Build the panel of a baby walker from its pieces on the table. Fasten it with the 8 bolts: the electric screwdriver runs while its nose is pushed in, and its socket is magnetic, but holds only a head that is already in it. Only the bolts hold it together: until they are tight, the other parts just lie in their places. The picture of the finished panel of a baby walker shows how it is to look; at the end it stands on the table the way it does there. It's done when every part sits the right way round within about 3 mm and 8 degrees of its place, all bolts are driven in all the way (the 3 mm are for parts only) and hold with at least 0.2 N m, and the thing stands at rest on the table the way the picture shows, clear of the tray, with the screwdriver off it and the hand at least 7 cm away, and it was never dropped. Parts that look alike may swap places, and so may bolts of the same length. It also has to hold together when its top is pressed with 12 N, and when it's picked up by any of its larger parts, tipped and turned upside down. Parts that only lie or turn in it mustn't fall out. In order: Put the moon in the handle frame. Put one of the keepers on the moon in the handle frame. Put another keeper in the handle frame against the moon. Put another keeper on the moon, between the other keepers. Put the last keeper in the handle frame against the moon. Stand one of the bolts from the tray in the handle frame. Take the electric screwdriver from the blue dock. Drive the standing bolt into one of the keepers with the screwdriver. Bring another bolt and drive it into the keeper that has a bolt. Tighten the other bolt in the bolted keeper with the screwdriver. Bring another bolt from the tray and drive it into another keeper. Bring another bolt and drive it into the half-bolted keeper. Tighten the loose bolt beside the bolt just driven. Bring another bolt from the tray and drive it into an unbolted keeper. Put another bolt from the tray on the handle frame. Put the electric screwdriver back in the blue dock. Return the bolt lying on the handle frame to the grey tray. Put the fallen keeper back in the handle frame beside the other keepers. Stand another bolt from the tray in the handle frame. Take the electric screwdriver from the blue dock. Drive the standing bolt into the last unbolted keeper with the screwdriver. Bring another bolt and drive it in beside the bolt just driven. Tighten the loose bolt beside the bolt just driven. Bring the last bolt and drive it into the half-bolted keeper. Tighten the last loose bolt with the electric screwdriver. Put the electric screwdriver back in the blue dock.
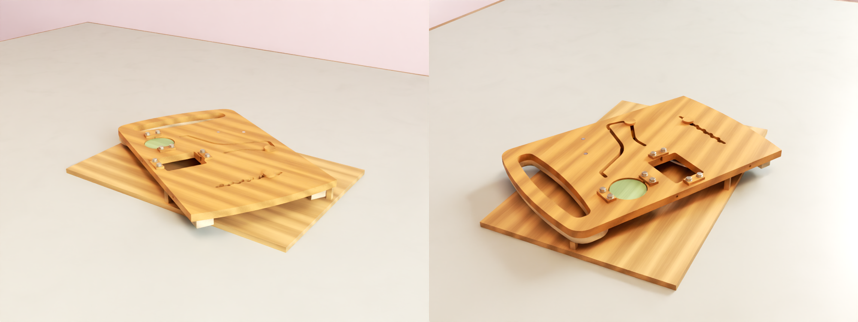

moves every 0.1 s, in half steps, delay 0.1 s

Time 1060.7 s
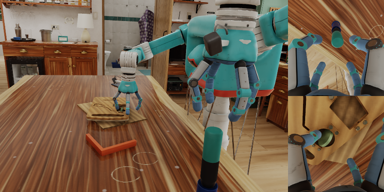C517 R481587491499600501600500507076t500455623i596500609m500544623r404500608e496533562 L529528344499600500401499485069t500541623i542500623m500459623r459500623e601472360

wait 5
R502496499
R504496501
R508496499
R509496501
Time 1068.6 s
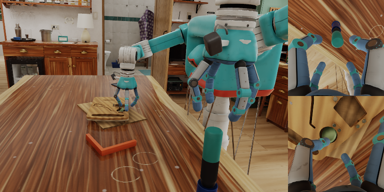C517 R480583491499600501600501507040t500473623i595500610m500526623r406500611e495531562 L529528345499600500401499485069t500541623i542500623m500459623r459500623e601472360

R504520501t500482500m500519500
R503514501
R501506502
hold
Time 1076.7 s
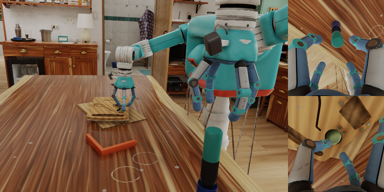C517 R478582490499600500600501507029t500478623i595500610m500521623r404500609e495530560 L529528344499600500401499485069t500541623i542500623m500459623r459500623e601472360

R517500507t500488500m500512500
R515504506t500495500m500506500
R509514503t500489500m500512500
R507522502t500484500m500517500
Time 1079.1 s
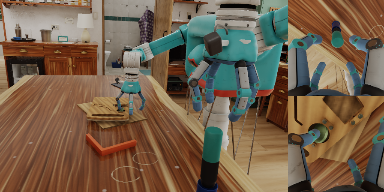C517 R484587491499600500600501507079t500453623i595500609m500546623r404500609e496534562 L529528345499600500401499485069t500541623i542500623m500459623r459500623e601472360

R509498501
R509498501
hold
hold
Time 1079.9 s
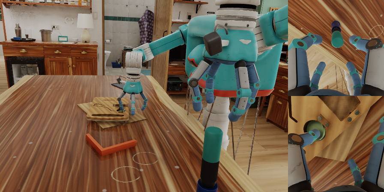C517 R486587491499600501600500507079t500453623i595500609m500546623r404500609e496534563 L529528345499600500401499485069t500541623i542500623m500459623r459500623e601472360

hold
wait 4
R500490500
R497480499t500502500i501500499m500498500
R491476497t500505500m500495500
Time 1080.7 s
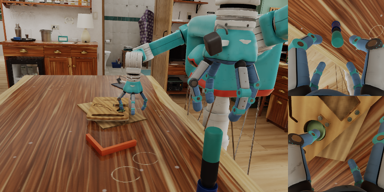C517 R486586491499600501600500507079t500453623i595500609m500546623r404500609e496534563 L529528345499600500401499485069t500541623i542500623m500459623r459500623e601472360

R483476493t500507500m500493500
R477480493t500512500m500488500
R475486496t500512500m500488500
R475492494t500512500m500488500
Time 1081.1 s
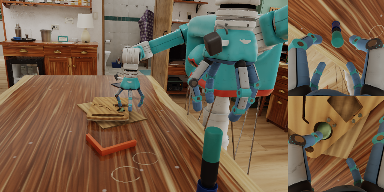C517 R482582490500600501600500507065t500461623i595500610m500539623r404500609e495531561 L529528344499600500401499485069t500541623i542500623m500459623r459500623e601472360

R474494492t500512500m500488500
R477494493t500512500m500488500
R479496494t500507500m500494500
R486496496t500505500m500495500
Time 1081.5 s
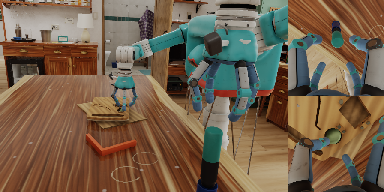C517 R476582489500600501600500507032t500478623i595500610m500524623r404500609e494529558 L529528344499600500401499485069t500541623i542500623m500459623r459500623e601472360

R493496498t500505500m500495500
R496496499t500505500m500495500
Rt500505500m500495500
Rt500505500m500495500
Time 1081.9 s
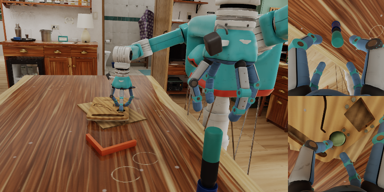C517 R474582488500600501600500507022t500483623i595500610m500519623r404500609e494528557 L529528345499600500401499485069t500541623i542500623m500459623r459500623e601472360

Rt500505500m500495500
Rt500505500m500495500
Rm500494500
Rt500501499m500498499
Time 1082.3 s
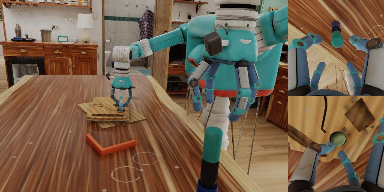C517 R474581488500600501600500507011t500489623i595500610m500514623r404500609e494528557 L529528345499600500401499485069t500541623i542500623m500459623r459500623e601472360

Rt500505498i501500499m500493497r501500501
Rt500508496i498500502m500489494r504500503
Rt500509495i495500504m500488493r505500504
Rt500506497i494500505m500491495r505500504
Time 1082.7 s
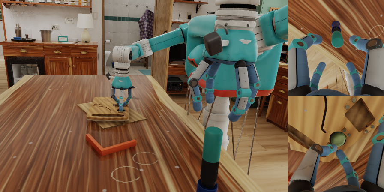C517 R474581488500600501600500507000t500495621i594500611m500507621r405500610e494528557 L529528345499600500401499485069t500541623i542500623m500459623r459500623e601472360

Ri494500505r505500504
Ri495500504r505500504
Rr506500504
Rt500495502i509500493m500503503r492500494
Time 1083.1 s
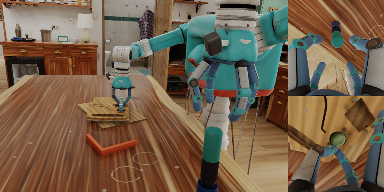C517 R474582488500600501600500507000t500496621i587500616m500505620r411500614e494528557 L529528345499600500401499485069t500541623i542500623m500459623r459500623e601472360

Rr491500493
Rt500496502m500503502
hold
hold
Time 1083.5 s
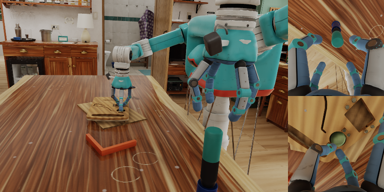C517 R474582488500600501600500507003t500491623i595500610m500508623r405500609e494528557 L529528345499600500401499485069t500541623i542500623m500459623r459500623e601472360

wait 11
Rt500499500m500501500
R504496501t500495500m500505500
R507496502t500497500m500503500
R512498504t500492500m500509501
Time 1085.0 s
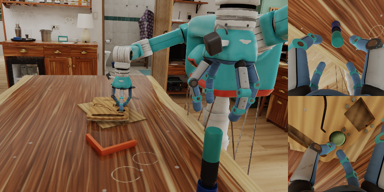C517 R475581488499600500600500507010t500488623i596500609m500511623r404500609e494528558 L529528344499600500401499485069t500541623i542500623m500459623r459500623e601472360

R515498508t500490500m500510501
R518498509t500492500m500508500
R517498507t500491500m500510500
R517498507t500495500m500507500
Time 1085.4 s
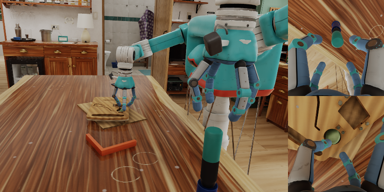C517 R478582490499600500600501507027t500479623i596500609m500520623r404500609e494529560 L529528345499600500401499485069t500541623i542500623m500459623r459500623e601472360

R517500507t500492500m500509500
R514508504m500507500
R509518501t500487500m500513500
R506520500t500482500m500519500
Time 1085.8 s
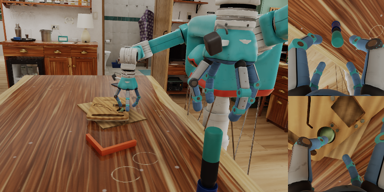C517 R481584491500600501600500507049t500468623i596500609m500531623r404500609e495531561 L529528345499600500401499485069t500541623i542500623m500459623r459500623e601472360

R502514499
R500506500
hold
R502498499
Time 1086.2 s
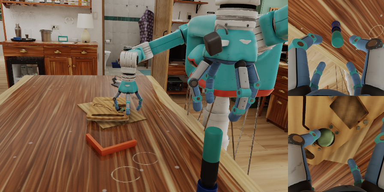C517 R481587491499600501600500507079t500454623i596500609m500547623r404500609e496533561 L529528345499600500401499485069t500541623i542500623m500459623r459500623e601472360

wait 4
R503496501
R504496501
R507496502
R509498503
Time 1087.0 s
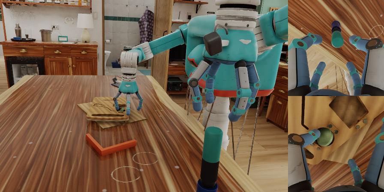C517 R482587491499600500600500507080t500454623i596500609m500547623r404500609e496533562 L529528345499600500401499485069t500541623i542500623m500459623r459500623e601472360

R509498503
R509496501
R511496501
R511496501
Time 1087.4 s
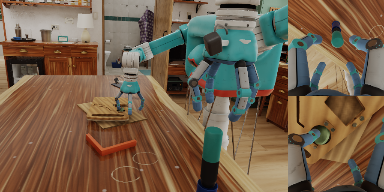C517 R484587491499600500600501507080t500454623i596500609m500547623r404500609e496533562 L529528344499600500401499485069t500541623i542500623m500459623r459500623e601472360

R508496499
R508496499
R511496501
R509496501
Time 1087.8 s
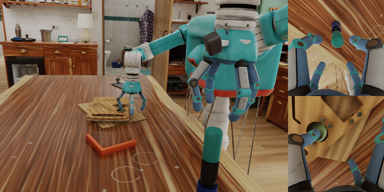C517 R485587491499600500600500507080t500454623i596500609m500547623r404500609e496534562 L529528344499600500401499485069t500541623i542500623m500459623r459500623e601472360

R507496502
hold
hold
hold
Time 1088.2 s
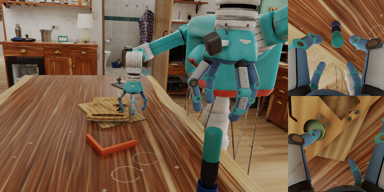C517 R486587491499600500600501507080t500454623i596500609m500547623r404500609e496534563 L529528345499600500401499485069t500541623i542500623m500459623r459500623e601472360

hold
hold
hold
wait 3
R500488500
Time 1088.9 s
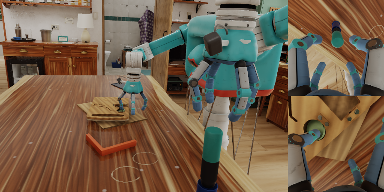C517 R486587491499600501600500507080t500454623i596500609m500547623r404500609e496534563 L529528345499600500401499485069t500541623i542500623m500459623r459500623e601472360

R497480499t500503500m500497500
R488476496t500505500m500495500
R479478494t500508500m500492500
R475484494t500512500m500488500
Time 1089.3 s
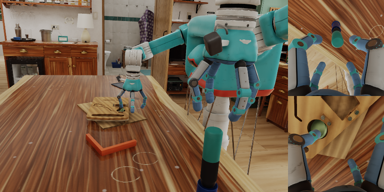C517 R485584491499600500600501507075t500456623i596500609m500545623r404500609e495532562 L529528345499600500401499485069t500541623i542500623m500459623r459500623e601472360

R475488494t500512500m500488500
R477492493t500513500m500488500
R477494493t500513500m500488500
R477494495t500513500m500488500
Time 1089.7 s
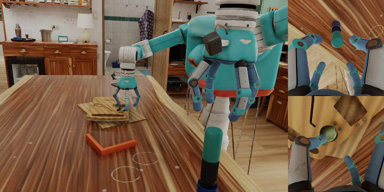C517 R479582489500600501600500507048t500470624i596500609m500532623r404500609e494530560 L529528345499600500401499485069t500541623i542500623m500459623r459500623e601472360

R482494496t500506500m500494500
R486494496t500506500m500494500
R492494496t500506500m500494500
R497496499m500494500
